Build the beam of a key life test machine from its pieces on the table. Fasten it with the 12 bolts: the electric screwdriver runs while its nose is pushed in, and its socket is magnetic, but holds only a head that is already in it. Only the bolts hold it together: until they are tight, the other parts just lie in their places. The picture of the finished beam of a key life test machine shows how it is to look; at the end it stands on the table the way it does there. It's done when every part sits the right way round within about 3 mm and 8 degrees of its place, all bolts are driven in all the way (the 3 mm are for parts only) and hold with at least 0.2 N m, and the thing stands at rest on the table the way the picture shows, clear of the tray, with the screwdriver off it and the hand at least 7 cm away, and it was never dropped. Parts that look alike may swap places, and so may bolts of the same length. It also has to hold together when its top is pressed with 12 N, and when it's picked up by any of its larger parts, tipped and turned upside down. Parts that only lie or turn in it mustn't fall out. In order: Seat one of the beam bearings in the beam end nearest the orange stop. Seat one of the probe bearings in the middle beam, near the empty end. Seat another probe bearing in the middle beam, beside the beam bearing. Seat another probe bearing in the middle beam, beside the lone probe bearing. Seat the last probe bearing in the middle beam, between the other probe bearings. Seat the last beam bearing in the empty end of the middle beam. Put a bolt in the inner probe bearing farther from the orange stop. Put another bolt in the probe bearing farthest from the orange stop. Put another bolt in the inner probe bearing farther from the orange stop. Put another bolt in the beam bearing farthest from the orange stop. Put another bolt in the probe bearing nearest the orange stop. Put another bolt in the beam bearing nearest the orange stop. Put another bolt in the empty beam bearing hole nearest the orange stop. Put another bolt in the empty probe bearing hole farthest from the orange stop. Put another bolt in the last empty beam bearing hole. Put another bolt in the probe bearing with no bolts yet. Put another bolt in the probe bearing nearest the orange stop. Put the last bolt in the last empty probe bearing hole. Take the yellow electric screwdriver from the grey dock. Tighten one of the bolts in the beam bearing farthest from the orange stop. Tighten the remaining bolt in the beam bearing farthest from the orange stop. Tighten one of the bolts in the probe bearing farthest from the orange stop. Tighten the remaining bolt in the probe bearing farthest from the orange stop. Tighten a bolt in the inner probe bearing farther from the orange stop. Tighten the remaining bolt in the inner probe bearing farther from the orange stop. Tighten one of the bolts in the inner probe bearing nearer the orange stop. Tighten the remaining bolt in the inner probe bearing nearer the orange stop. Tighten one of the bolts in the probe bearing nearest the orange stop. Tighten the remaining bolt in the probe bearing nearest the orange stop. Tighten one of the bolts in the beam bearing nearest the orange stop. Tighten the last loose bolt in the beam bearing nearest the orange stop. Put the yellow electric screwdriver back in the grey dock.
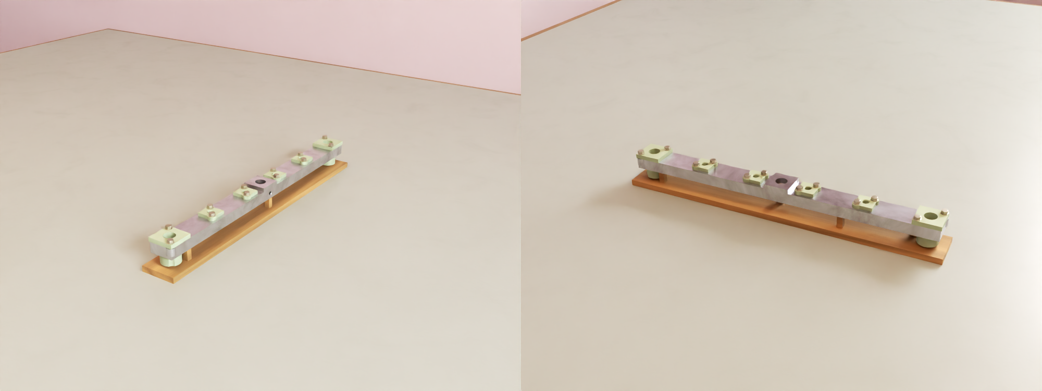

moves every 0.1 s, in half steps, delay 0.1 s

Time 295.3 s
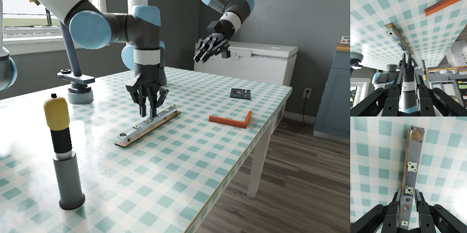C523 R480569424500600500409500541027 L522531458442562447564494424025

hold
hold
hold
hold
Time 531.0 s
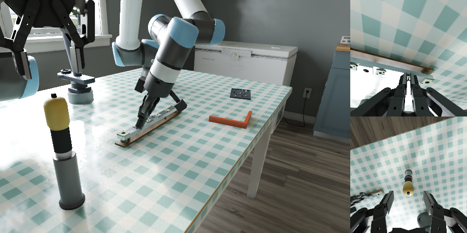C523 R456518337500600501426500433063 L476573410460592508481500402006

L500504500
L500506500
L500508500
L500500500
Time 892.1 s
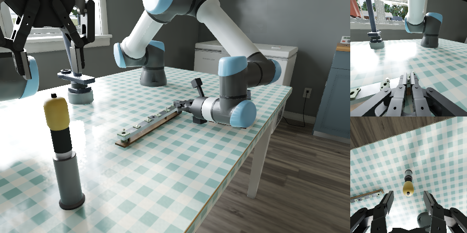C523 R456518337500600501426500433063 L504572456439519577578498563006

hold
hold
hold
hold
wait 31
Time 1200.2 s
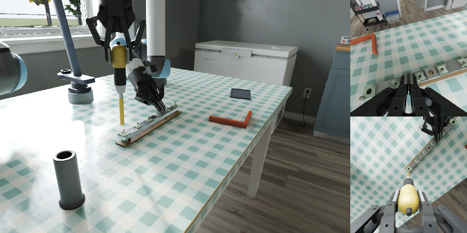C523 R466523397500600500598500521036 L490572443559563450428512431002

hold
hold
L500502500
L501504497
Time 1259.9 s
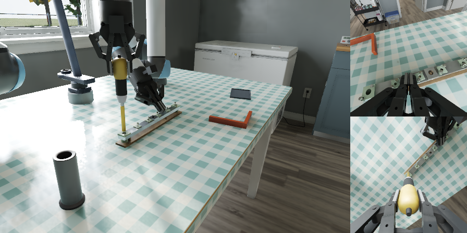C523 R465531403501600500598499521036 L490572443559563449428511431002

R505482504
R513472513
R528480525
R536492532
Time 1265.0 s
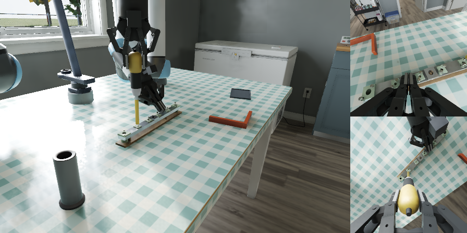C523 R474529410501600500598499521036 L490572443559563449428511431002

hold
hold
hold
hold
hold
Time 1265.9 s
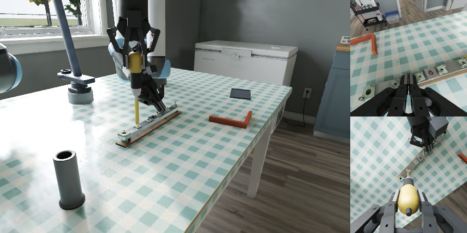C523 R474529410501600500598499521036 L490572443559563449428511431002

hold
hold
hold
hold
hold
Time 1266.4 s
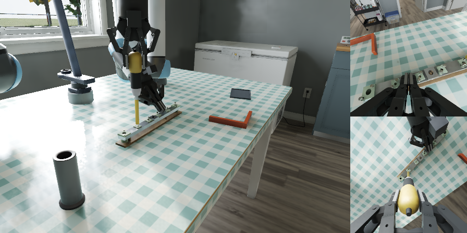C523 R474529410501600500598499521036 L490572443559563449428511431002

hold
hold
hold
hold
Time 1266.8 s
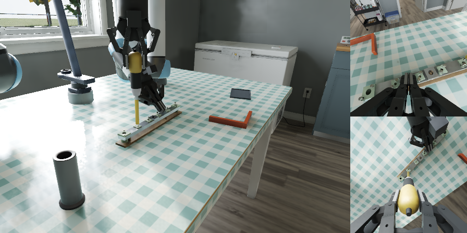C523 R474529410501600500598499521036 L490572443559563449428511431002

hold
hold
hold
hold
hold
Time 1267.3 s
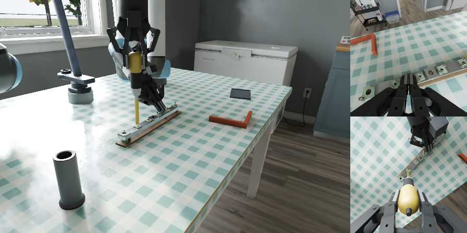C523 R474529410501600500598499521036 L490572443559563449428511431002

hold
hold
hold
hold
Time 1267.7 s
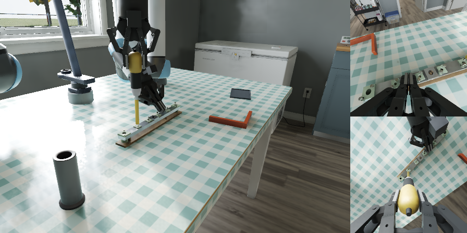C523 R474529410501600500598499521036 L490572443559563449428511431002

hold
R500502500
R502508499
R502510499
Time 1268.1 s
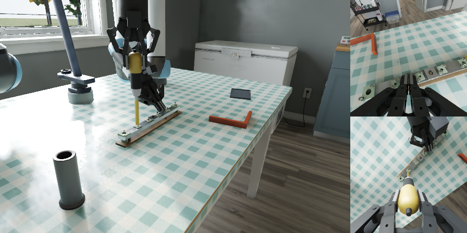C523 R474529410501600500598499521036 L490572443559563449428511431002

R500510500
R500510500
hold
hold
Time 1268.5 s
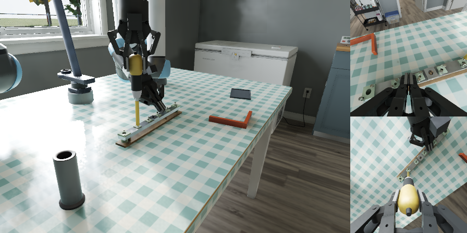C523 R474530410501600500598499521036 L490572443559563449428511431002

R498506501
R500508500
R500508500
R500508500
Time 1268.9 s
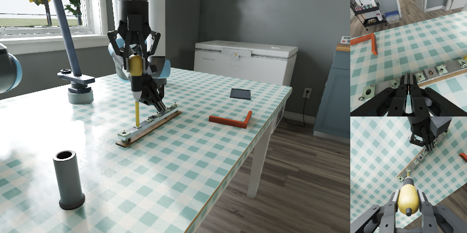C523 R474531410501600500598499521036 L490572443559563449428511431002

R498508501
hold
R500508500
R500510500
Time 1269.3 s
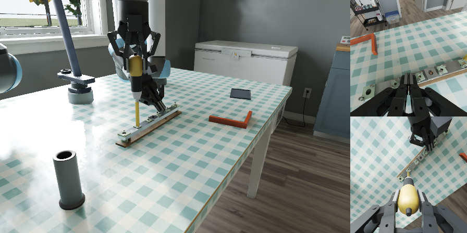C523 R474531410501600500598499521036 L490572443559563449428511431002

hold
hold
hold
R498510501
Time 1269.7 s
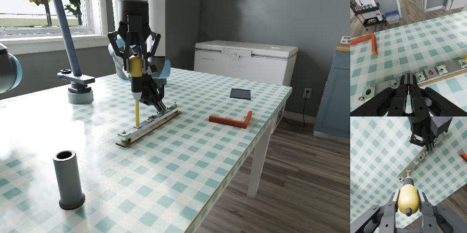C523 R474531410501600500598499521036 L490572443559563449428511431002

hold
hold
hold
hold
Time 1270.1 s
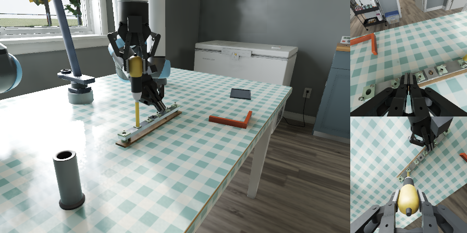C523 R474531410501600500598499521036 L490572443559563449428511431002

R500510500
hold
hold
hold
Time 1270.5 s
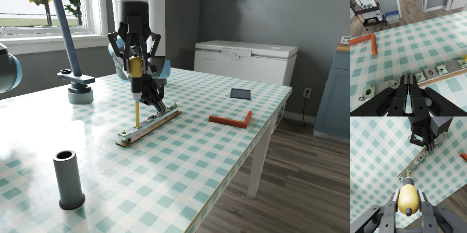C523 R474532410501600500598499521036 L490572443559563449428511431002

R498510501
hold
hold
R500510500
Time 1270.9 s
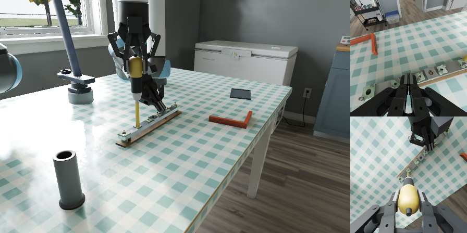C523 R474532410501600500598499521036 L490572443559563449428511431002

hold
hold
hold
hold
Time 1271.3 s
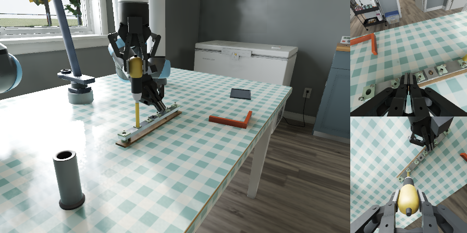C523 R474532410501600500598499521036 L490572443559563449428511431002

R498510501
hold
hold
hold
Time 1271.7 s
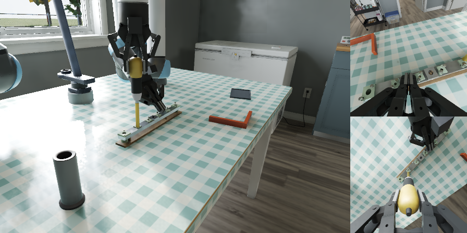C523 R474532410501600500598499521036 L490572443559563449428511431002

hold
hold
R500510500
hold
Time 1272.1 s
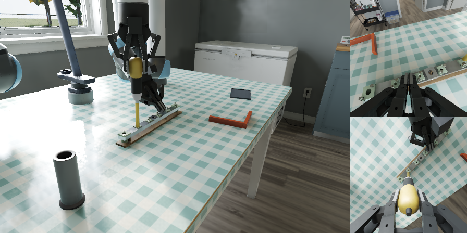C523 R474532410501600500598499522036 L490572443559563449428511431002

hold
hold
hold
hold
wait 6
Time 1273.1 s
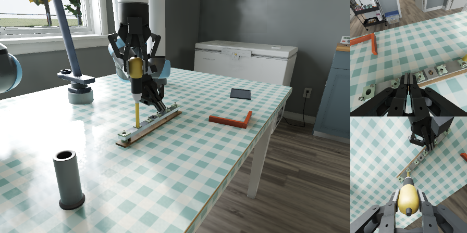C523 R474532410501600500598499521036 L490572443559563449428511431002

hold
hold
hold
hold
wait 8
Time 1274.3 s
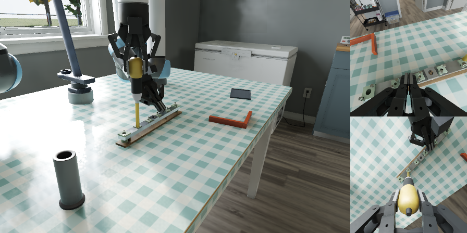C523 R474532410501600500598499521036 L490572443559563449428511431002

hold
hold
hold
hold
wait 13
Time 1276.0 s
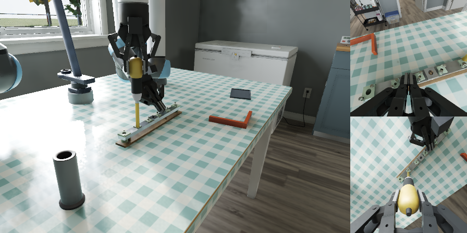C523 R474532410501600500598499521036 L490572443559563449428511431002

hold
hold
hold
hold
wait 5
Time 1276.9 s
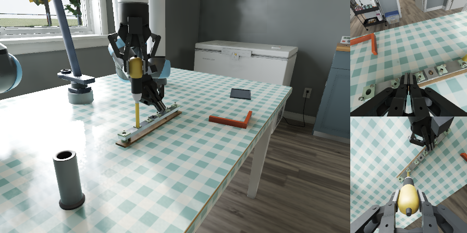C523 R474532410501600500598499521036 L490572443559563449428511431002

hold
hold
hold
hold
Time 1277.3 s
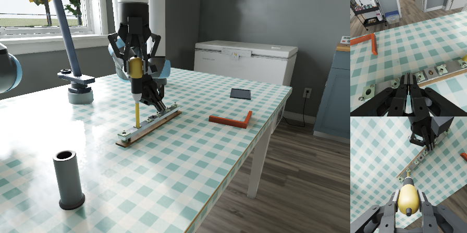C523 R474532410501600500598499521036 L490572443559563449428511431002

hold
hold
hold
hold
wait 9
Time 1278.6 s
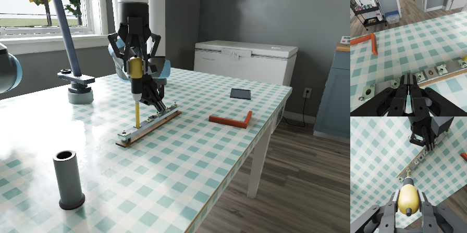C523 R474532410501600500598499521036 L490572443559563449428511431002

hold
hold
hold
hold
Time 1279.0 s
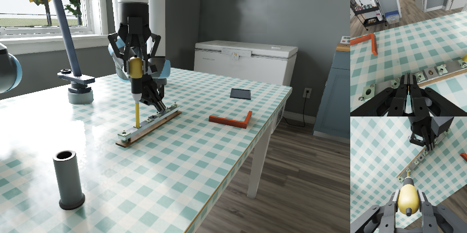C523 R474532410501600500598499521036 L490572443559563449428511431002

hold
hold
hold
hold
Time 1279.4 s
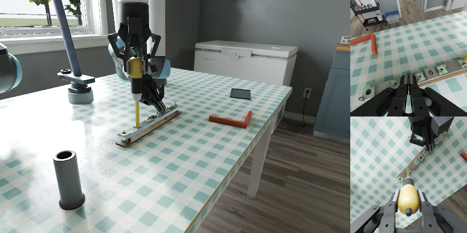C523 R474532410501600500598499521036 L490572443559563449428511431002

hold
hold
hold
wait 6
R497506499
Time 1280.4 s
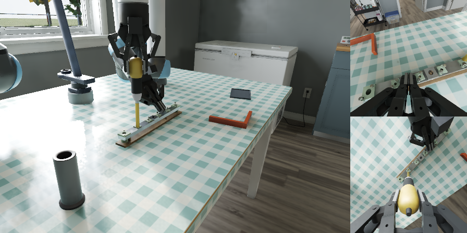C523 R474532410501600500598499521036 L490572443559563449428511431002

R497498499
R497490499
R497484502
R495474508
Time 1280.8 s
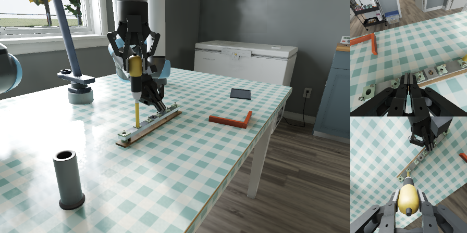C523 R473530410501600500598499521036 L490572443559563449428511431002

R495480515
R496494519
R496504517
R501504509
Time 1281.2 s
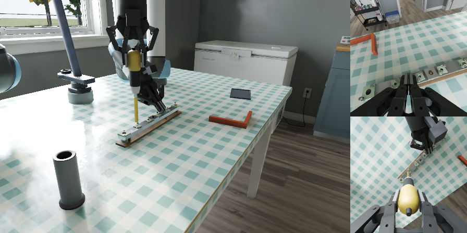C523 R472528413501600500598499521036 L490572443559563449428511431002

hold
R500500500
hold
hold
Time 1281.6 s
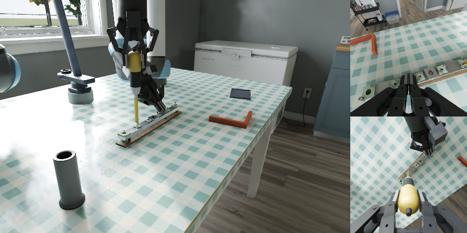C523 R472529414501600500598499521036 L490572443559563449428511431002

hold
hold
hold
hold
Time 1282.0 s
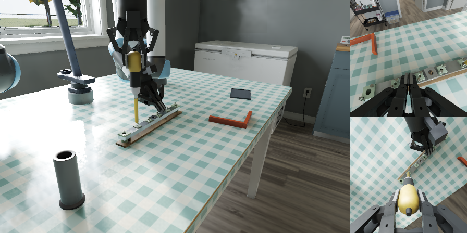C523 R472529414501600500598499521036 L490572443559563449428511431002

hold
hold
hold
hold
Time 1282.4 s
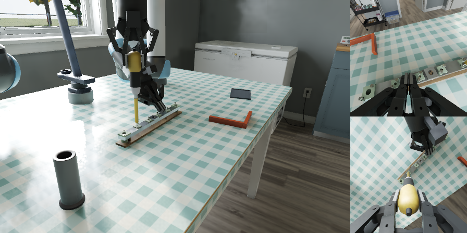C523 R472529414501600500598499521036 L490572443559563449428511431002

hold
hold
hold
hold
hold
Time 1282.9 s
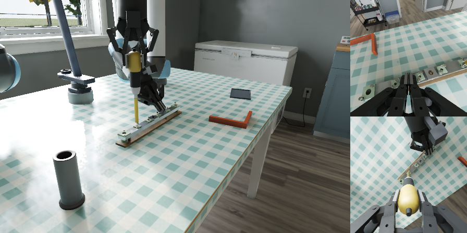C523 R472529414501600500598499521036 L490572443559563449428511431002

hold
hold
hold
hold
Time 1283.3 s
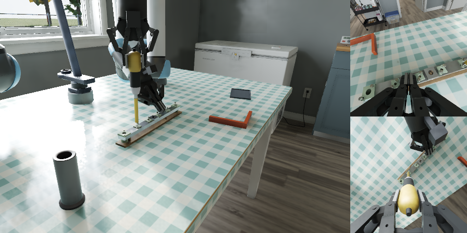C523 R472529414501600500598499521036 L490572443559563449428511431002

hold
hold
hold
hold
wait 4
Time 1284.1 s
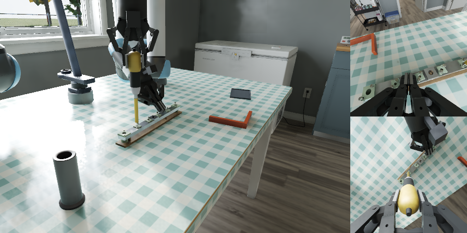C523 R472529414501600500598499521036 L490572443559563449428511431002

hold
hold
hold
hold
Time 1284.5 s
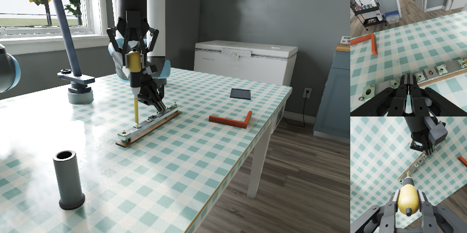C523 R472529414501600500598499521036 L490572443559563449428511431002

hold
hold
hold
hold
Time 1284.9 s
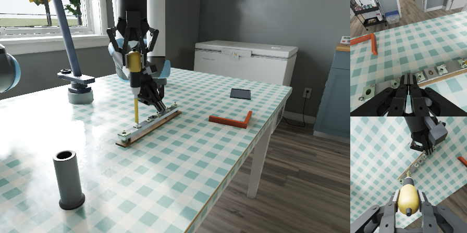C523 R472529414501600500598499521036 L490572443559563449428511431002

hold
hold
hold
hold
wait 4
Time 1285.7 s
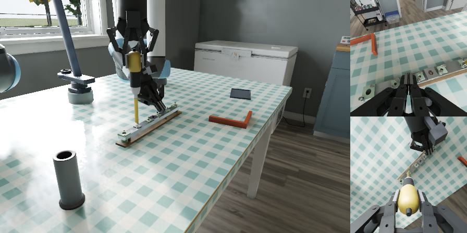C523 R472529414501600500598499521036 L490572443559563449428511431002

hold
hold
hold
hold
hold
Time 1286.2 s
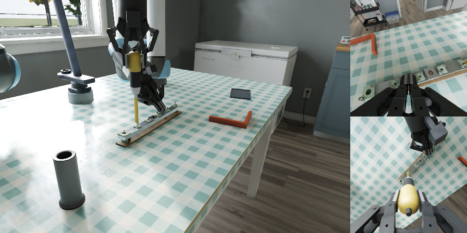C523 R472529414501600500598499521036 L490572443559563449428511431002

hold
hold
hold
hold
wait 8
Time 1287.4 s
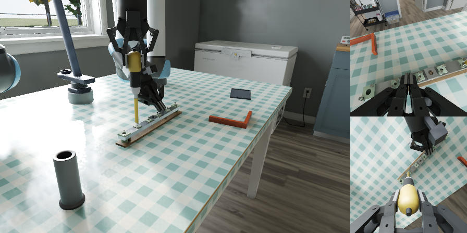C523 R472529414501600500598499521036 L490572443559563449428511431002

hold
hold
hold
hold
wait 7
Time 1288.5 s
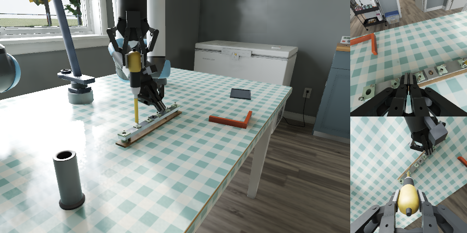C523 R472529414501600500598499521036 L490572443559563449428511431002

hold
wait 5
R501498502
hold
R501498502
